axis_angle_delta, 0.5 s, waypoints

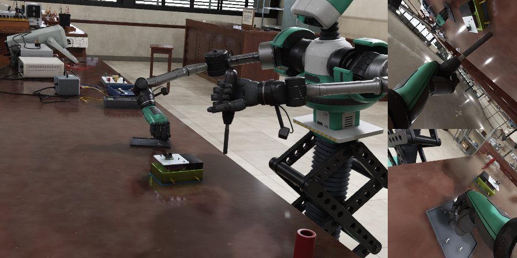R 550 -262 11, -7 2 -100, -33 94 4, 0, tips 17 41 106, 19 53 108, 7 44 68, -10 42 61, -21 40 54. L 621 290 287, 99 -8 -10, 10 98 18, 0, tips 35 -64 103, 20 -39 66, 5 -39 66, -10 -34 62, -22 -33 59. Base. Camera 1105 1400 540, -37 -89 -26, -93 36 8

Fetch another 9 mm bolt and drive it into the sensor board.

right position: 0.5 -0.2 0.1; rotation: 0.14 0.45 -0.88 14.3; gripper: 0.0; thumb: 0.1 0.2 -0.1; index: 0.1 -0.2 -0.1; middle: 0.0 0.0 -0.1; ring: 0.0 0.0 -0.1; little: 0.0 0.0 0.0
left position: 0.0 -0.1 0.0; rotation: 0.71 0.66 0.25 0.4; thumb: 0.0 0.0 -0.1; index: 0.0 -0.7 -0.6; middle: 0.1 -0.6 -1.1; ring: 0.0 -0.7 -0.7; little: 0.0 -0.7 -1.0
base: 0.0 0.0 0.0
